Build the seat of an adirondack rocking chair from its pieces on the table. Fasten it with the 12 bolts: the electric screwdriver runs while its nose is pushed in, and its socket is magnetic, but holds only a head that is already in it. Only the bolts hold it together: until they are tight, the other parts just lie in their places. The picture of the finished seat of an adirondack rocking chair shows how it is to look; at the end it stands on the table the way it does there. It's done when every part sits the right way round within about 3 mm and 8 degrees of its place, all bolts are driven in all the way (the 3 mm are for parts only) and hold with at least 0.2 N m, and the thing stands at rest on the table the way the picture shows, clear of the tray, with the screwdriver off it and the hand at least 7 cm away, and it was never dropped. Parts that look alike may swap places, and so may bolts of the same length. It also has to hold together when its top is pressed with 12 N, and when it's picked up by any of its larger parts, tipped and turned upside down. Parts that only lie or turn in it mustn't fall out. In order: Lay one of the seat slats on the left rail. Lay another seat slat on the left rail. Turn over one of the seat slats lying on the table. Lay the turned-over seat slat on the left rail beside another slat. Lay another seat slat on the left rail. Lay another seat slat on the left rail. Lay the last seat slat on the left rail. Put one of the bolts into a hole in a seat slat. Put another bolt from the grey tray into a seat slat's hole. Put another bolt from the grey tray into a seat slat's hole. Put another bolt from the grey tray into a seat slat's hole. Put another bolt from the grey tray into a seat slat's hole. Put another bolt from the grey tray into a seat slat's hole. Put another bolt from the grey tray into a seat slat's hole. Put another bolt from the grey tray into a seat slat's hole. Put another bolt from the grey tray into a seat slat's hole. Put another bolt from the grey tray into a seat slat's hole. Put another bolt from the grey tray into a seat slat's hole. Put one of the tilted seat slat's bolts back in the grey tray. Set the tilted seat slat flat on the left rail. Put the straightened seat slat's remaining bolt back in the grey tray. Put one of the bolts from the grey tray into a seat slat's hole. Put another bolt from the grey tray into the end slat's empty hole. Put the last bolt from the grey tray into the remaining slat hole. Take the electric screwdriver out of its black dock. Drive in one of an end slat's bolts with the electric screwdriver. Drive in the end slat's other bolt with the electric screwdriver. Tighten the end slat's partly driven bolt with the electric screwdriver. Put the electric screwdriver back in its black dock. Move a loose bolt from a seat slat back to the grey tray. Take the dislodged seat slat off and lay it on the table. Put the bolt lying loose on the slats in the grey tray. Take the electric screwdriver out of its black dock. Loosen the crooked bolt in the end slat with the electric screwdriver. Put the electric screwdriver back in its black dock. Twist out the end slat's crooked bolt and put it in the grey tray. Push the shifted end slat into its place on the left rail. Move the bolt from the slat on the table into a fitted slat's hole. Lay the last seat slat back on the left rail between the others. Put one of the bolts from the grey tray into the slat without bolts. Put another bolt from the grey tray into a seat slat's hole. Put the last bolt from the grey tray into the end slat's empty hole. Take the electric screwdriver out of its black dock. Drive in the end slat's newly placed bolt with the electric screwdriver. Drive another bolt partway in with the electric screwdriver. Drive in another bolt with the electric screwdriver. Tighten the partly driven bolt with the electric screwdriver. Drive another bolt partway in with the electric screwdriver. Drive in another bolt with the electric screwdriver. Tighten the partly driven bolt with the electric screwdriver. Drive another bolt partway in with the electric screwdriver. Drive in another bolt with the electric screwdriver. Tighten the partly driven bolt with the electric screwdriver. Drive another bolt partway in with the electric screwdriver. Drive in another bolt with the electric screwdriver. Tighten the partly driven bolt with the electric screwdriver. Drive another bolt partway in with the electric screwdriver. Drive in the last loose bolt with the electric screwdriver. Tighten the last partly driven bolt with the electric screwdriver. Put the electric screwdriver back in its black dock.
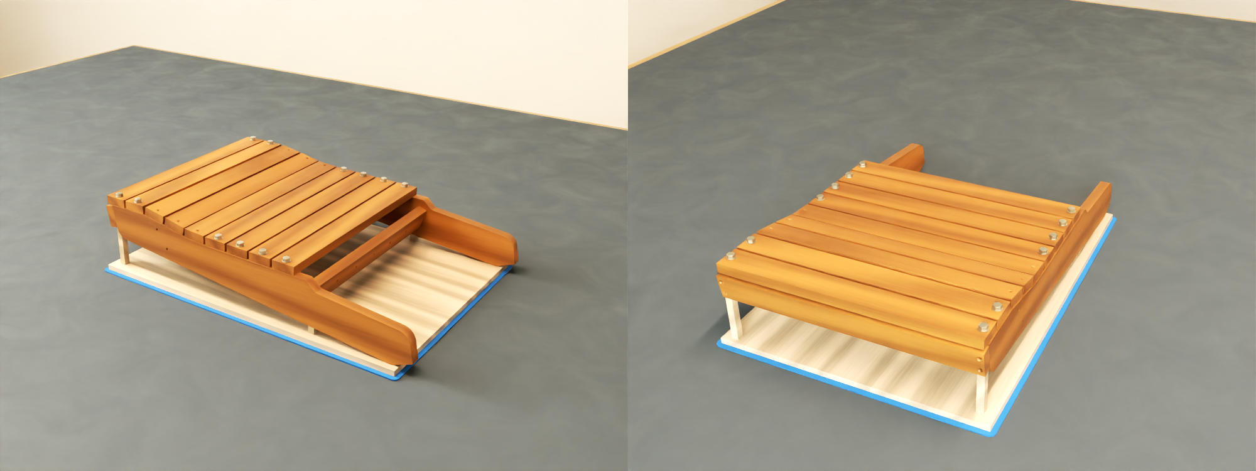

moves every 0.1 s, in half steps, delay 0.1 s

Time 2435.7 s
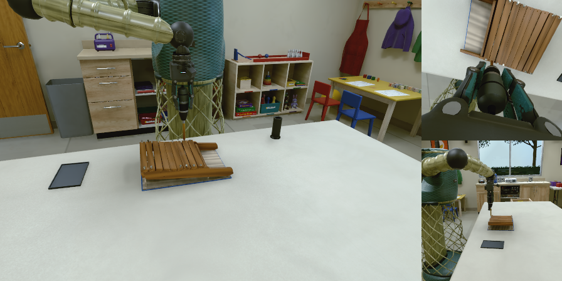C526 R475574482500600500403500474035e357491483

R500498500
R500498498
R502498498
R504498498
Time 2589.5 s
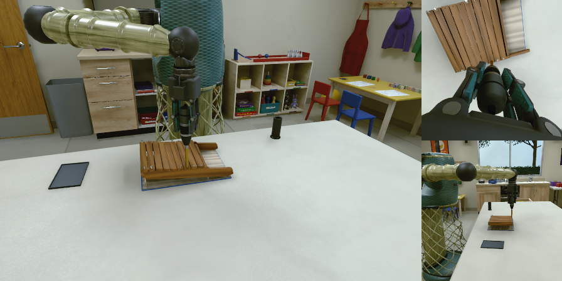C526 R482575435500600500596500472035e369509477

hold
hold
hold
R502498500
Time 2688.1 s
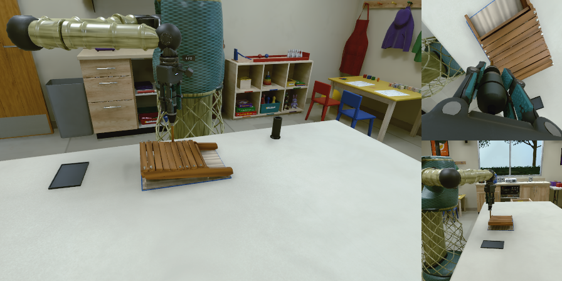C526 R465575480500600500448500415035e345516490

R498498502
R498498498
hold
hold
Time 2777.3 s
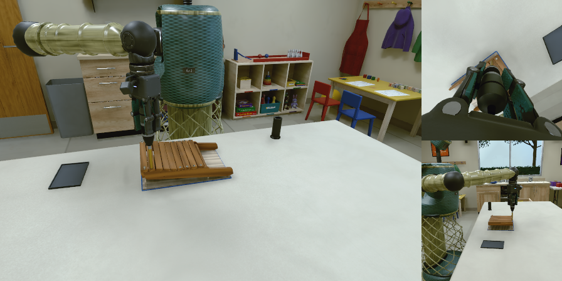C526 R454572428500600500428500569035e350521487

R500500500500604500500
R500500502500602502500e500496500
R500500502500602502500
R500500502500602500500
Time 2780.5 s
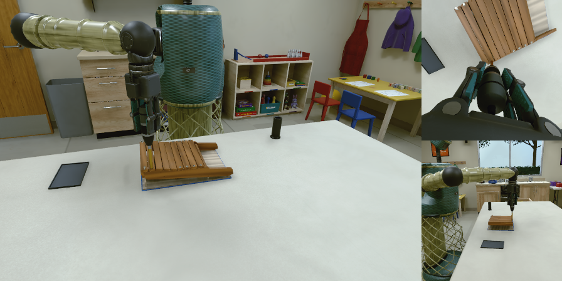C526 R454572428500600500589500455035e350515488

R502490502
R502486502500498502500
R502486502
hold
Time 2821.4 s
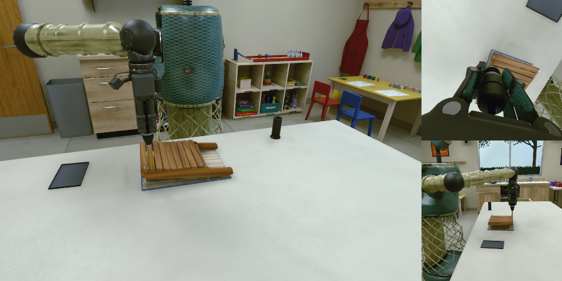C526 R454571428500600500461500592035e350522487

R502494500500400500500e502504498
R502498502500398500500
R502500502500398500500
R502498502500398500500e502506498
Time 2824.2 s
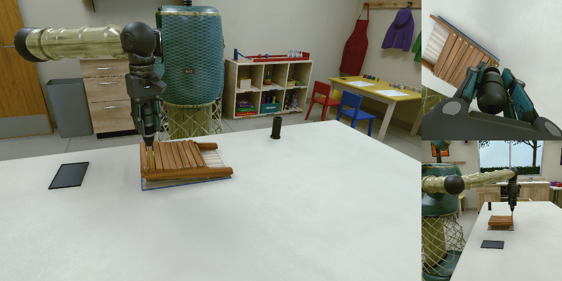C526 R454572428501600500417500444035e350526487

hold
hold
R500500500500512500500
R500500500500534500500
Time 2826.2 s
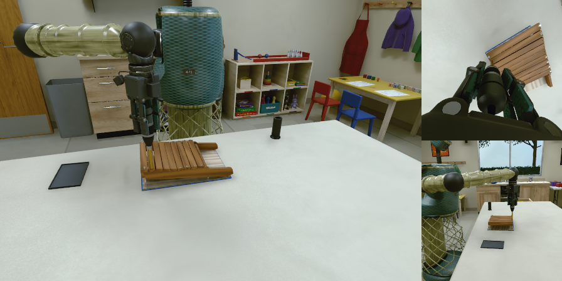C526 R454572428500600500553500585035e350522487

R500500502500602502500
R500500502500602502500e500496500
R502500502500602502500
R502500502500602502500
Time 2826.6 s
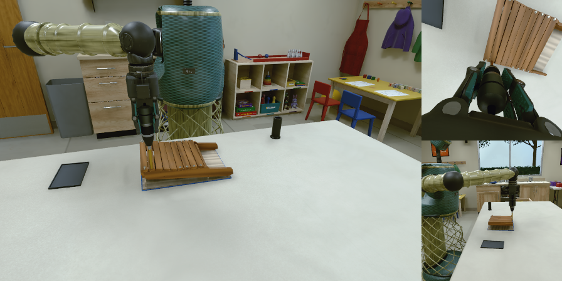C526 R454572428500600500599500515035e350521488

R502500502500588502500e500496500
R500500502500568502500
R500500500500542500500
hold
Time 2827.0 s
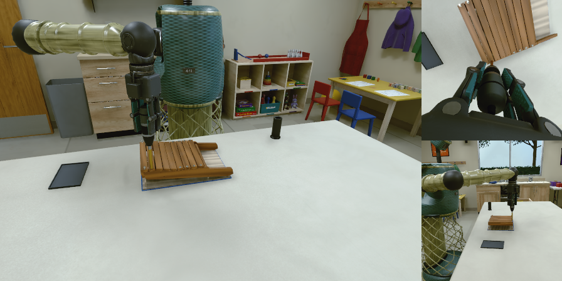C526 R454572428500600500590500457035e350520488

hold
hold
hold
hold
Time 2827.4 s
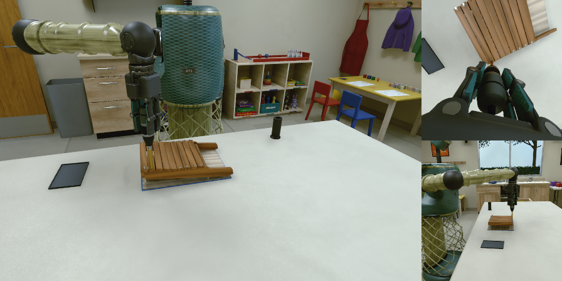C526 R454572428500600500589500454035e350520488

hold
hold
hold
hold
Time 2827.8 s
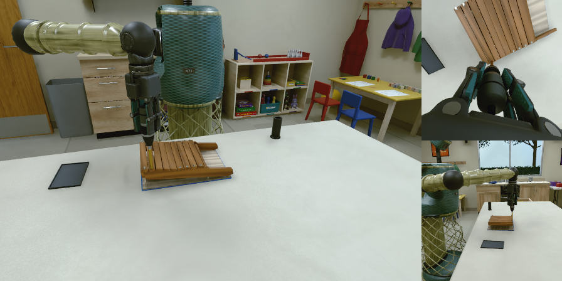C526 R454572428500600500589500454035e350520488

hold
hold
hold
hold
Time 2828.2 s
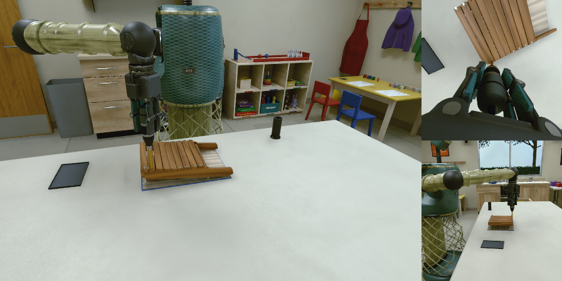C526 R454572428500600500589500454035e350520488

hold
hold
R500498500
R500496500500496500500
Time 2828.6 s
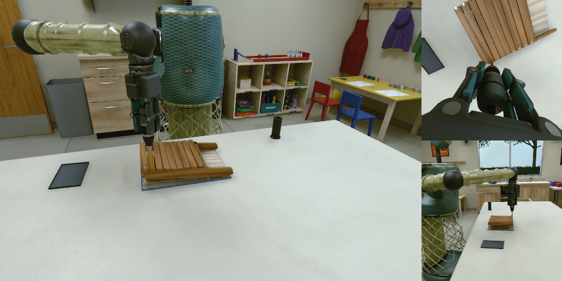C526 R454572428500600500589500454035e350520488

R500492500
R500488502500498502500
R502486502
hold
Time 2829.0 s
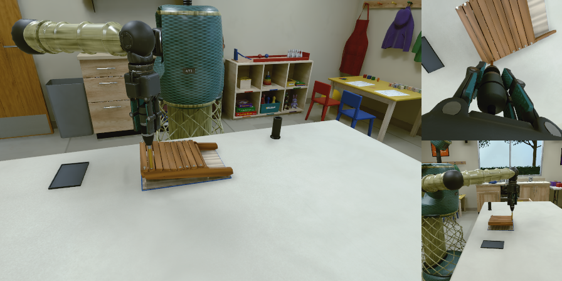C526 R454571428500600501590500456035e350519488

hold
hold
hold
hold
R500496500500488498500
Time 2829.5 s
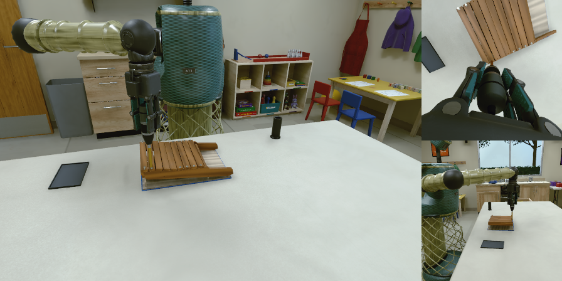C526 R454571428500600501590501456035e350519488

R500496500500468498500
R500496500500442500500
R500496500500418500500e502508498
R502498500500404500500
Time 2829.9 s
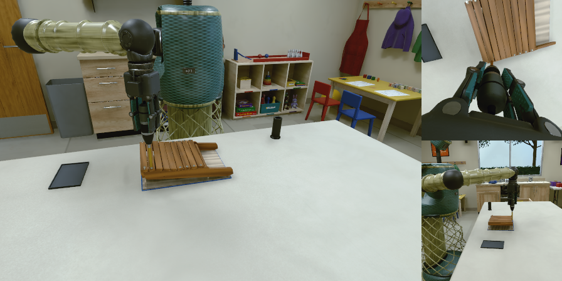C526 R454571428500600500598500479035e350519488

R500498500500400500500
R500498500500400500500e500508500
R500496500500398500500
R500498500500400500500
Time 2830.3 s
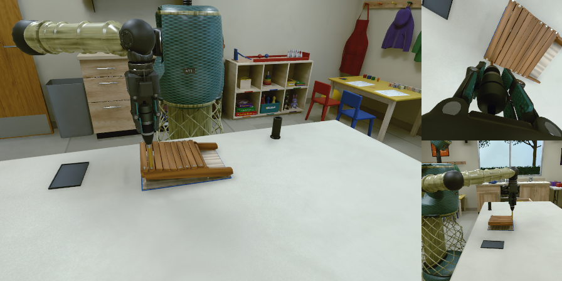C526 R454571428500600500591500541035e350521487

R502494500500398500500e500508498
R502498502500398500500
R502498500500398500500
R500500500500398500500e500508500
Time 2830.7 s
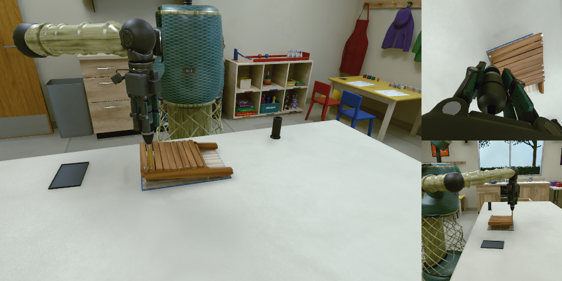C526 R454571428500600500538500593035e350522487

R502496500500398500500
R502496500500398500500
R502494500500400500500e502506498
R502498502500398500500
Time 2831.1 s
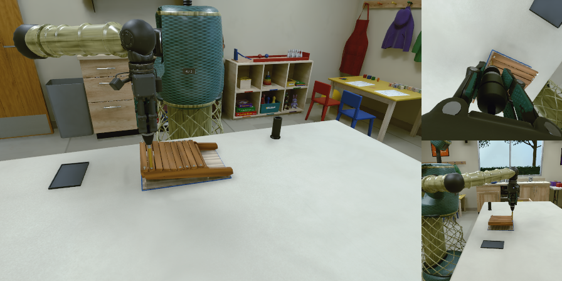C526 R454571427500600500455500589035e350523487

R502500502500398500500
R500498502500400500500e500506500
R502496502500400500500
R502496502500398500500
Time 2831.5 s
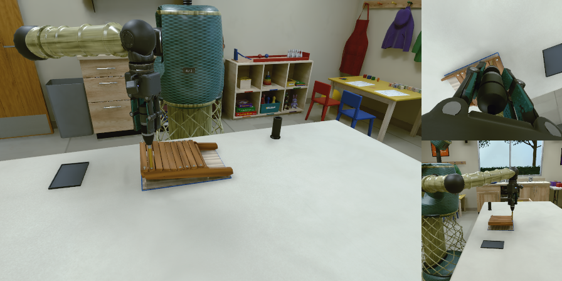C526 R454571427500600500406500533035e350525487

R502496502500398500500e502504498
R502498502500410500500
R500498502500430500500
R500498502500456500500
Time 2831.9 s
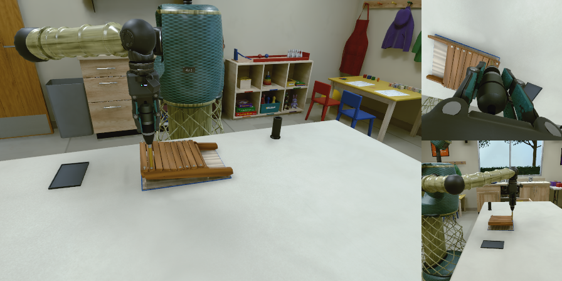C526 R455571428500600500407500462035e350526487

R502498502500480500500
R502500502
R500502500
hold
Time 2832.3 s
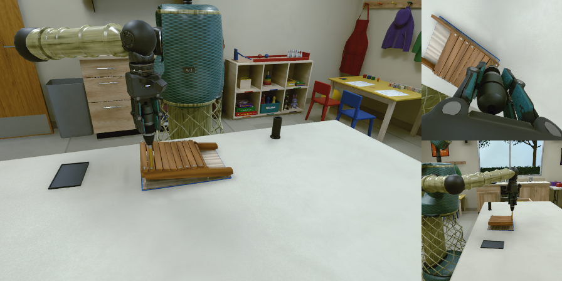C526 R455572428500600500417500444035e350526487

R498500502
hold
hold
R500496498
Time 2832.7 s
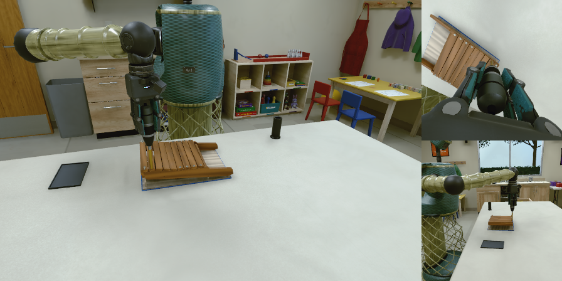C526 R454572428501600500417500444035e350526487

hold
R502496498
R504496500
R504496502
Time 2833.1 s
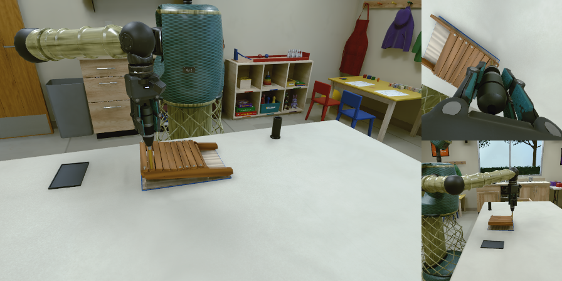C526 R454572427501600501417501444035e350526487

R504496504
R502496504
R500496504
R498496502
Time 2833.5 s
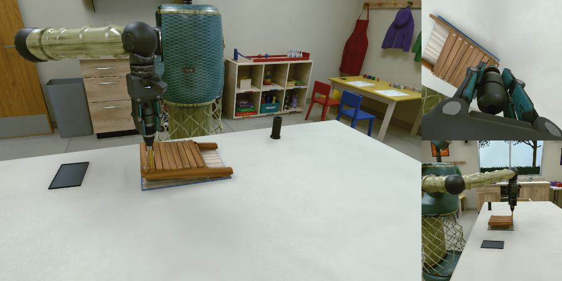C526 R455572428500600500417500444035e351526487

R498498500
hold
hold
R502498500500500502500
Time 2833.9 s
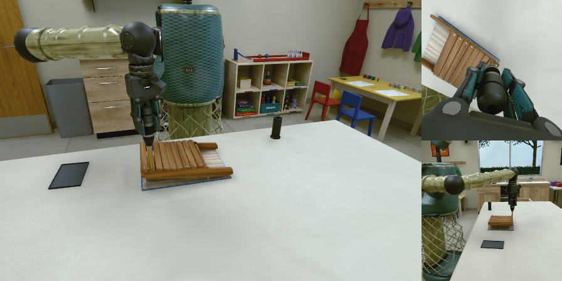C526 R454572428501600500417501444035e350526487

hold
R500500502500510500500e500508500
R500500502500532500500
R500500500500558500500
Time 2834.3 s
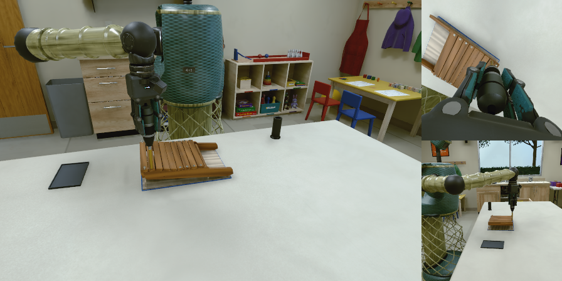C526 R455572428500600500417500445035e350526487

R500500500500582502500
R500500500500596502500e502498500
R500500500500602502500
R500500500500602500500e500500500
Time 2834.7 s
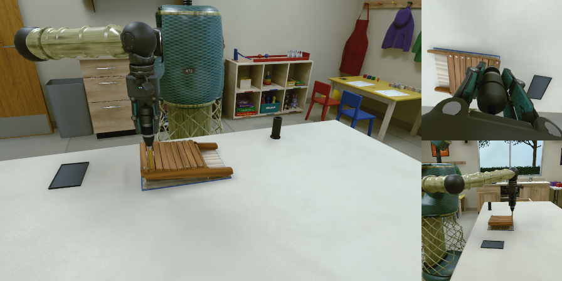C526 R455572428500600500400500490035e350526487

R500498500500602500500
R500500500500602502500
R500500500500604502500e500498500
R498500500500602500500
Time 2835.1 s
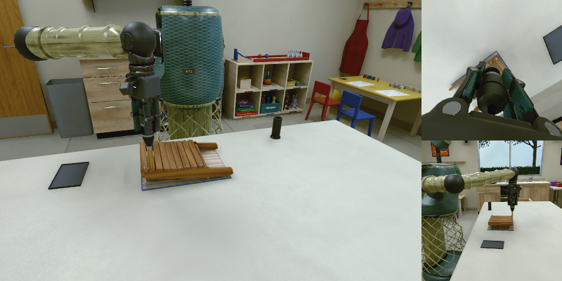C526 R454572428500600500428500569035e350524487

R498500500500602500500
R498500502500602500500e498498500
R500500502500602502500
R500500502500600502500
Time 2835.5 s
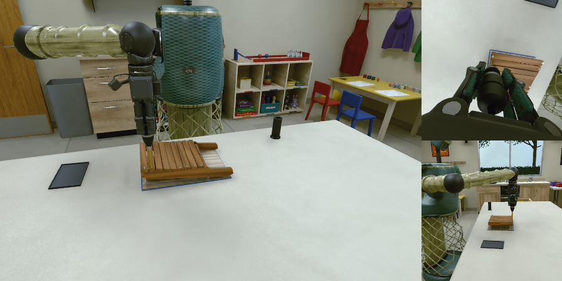C526 R454572428500600500497500600035e350524487

R500500502500600502500e502496500
R500500502500602502500
R500500502500604502500
R500498502500602502500e500496500
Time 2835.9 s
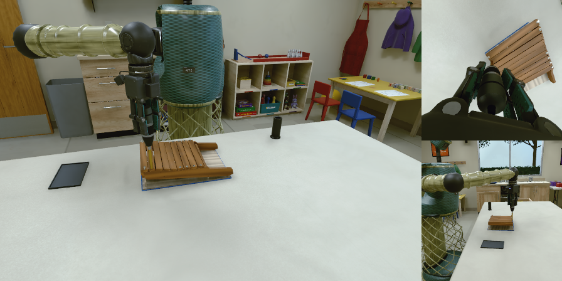C526 R454573428500600500566500575035e350523487

R500500502500600502500
R500500502500602502500
R502500502500602502500e502494500
R502500502500592502500
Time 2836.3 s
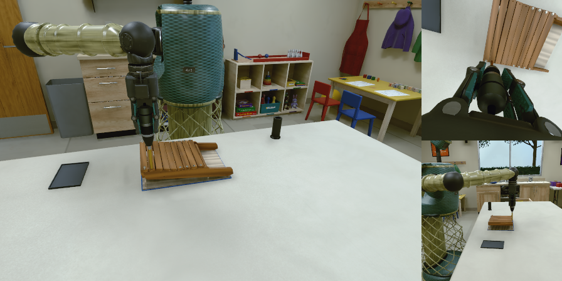C526 R454572428500600500600500508035e349521488

R502500500500570502500
R500500500500544500500
R500500500500520500500
hold
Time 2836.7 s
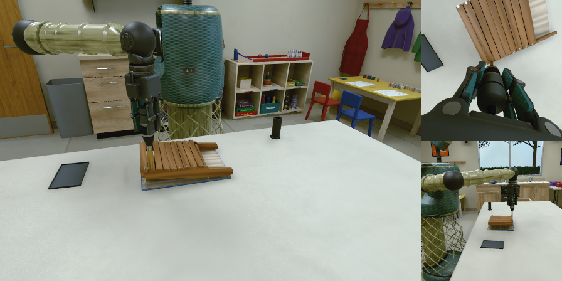C526 R454572428500600500591500458035e350520488

hold
hold
hold
hold
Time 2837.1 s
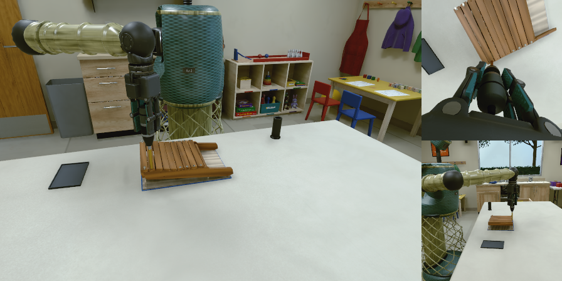C526 R454572428500600500589500454035e350520488

hold
hold
hold
hold
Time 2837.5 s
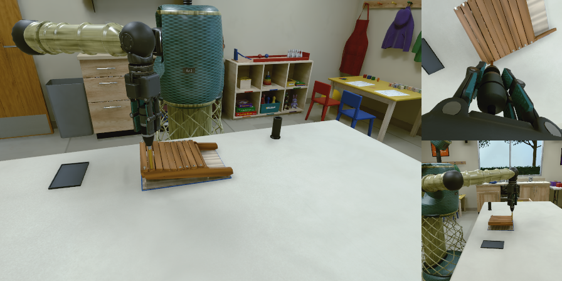C526 R454572428500600500589500454035e350520488

hold
hold
hold
hold
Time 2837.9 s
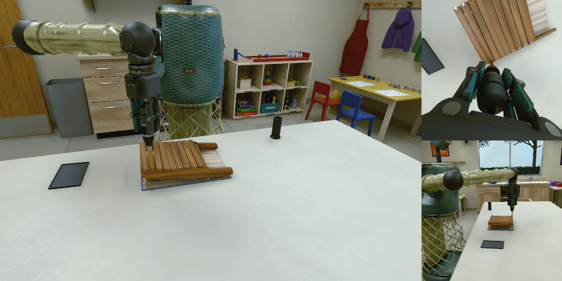C526 R454572428500600500589500454035e350520488

hold
hold
R502496500500496502500
R502494500500494502500
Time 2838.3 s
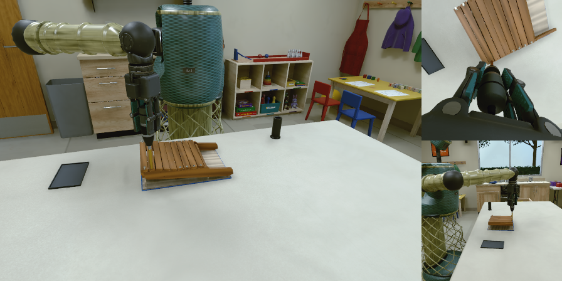C526 R454572428500600500589500454035e350520488

R500488500
R500486502
R500488502
hold
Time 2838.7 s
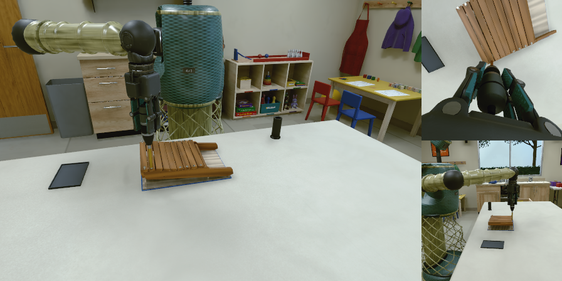C526 R454571428500600501590500456035e350519488

hold
hold
hold
hold
hold
